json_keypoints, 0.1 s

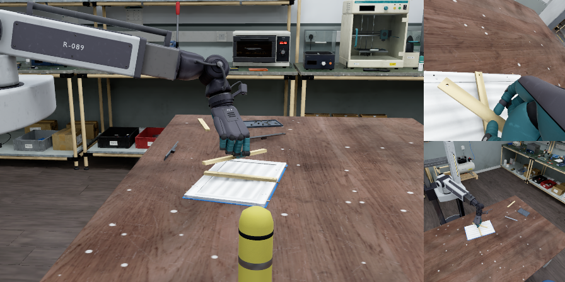R 604 144 813, -8 16 -98, 56 -81 -18, 0, tips 18 35 104, 19 60 104, 7 33 70, -8 28 64, -17 31 57. Base. Camera 653 -992 1165, -9 96 -26, 100 9 0
{"arm": {"points": [614.3, 124.0, 931.3, 598.7, 151.9, 815.2, 609.9, 135.6, 811.6], "thumb": [18.1, 34.7, 104.5], "index": [18.9, 60.2, 104.3], "middle": [6.7, 32.6, 69.8], "ring": [-7.7, 28.3, 63.9], "little": [-17.2, 30.9, 56.6]}, "base": [0.0, 0.0, 0.000]}

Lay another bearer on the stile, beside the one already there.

{"arm": {"points": [610.7, 106.0, 928.2, 598.8, 136.5, 812.3, 607.5, 118.9, 808.5], "thumb": [18.0, 42.5, 98.7], "index": [19.6, 54.5, 101.6], "middle": [6.6, 32.5, 70.4], "ring": [-7.8, 28.4, 62.7], "little": [-16.8, 30.9, 57.2]}, "base": [-0.1, 0.0, 0.000]}
